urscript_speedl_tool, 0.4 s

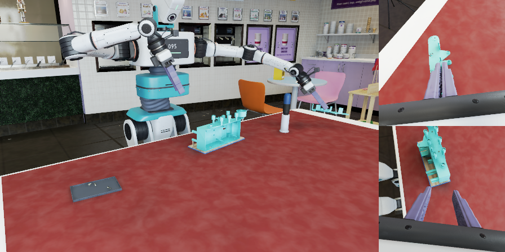R -42 181 1083, 41 89 18, 29 6 -96, 50. L 748 352 1470, 60 75 -27, -35 -5 -93, 3. Base. Camera 462, 0 30 95, 100 1 0

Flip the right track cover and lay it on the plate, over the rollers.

speedl(in_tool([0.209, -0.064, 0.051, 0.07, 0.88, -0.37]), a=5) # right
rq_move(155) # right
speedl(in_tool([0.110, 0.064, -0.197, -0.27, -0.36, -0.34]), a=5) # left
rq_move(255) # left
set_base([0.000, 0.000, 0.000])
